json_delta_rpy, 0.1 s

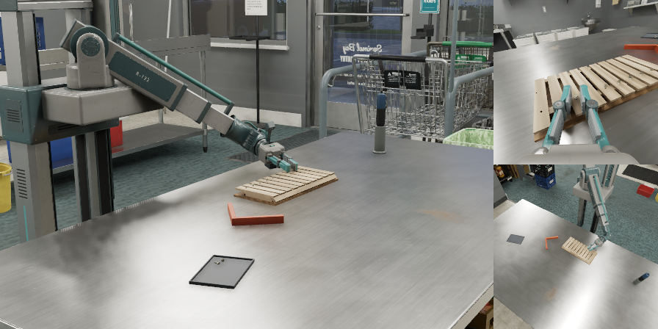R 565 325 42, 90 -39 -18, -40 -91 -6, 14. Base. Camera 1687 -1411 578, -58 78 -25, 81 59 -1

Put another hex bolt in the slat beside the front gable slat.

{"arm": {"position": {"x": 1.1, "y": -1.1, "z": 7.0}, "rotation": {"roll": 0.1, "pitch": 0.2, "yaw": 0.0}}}
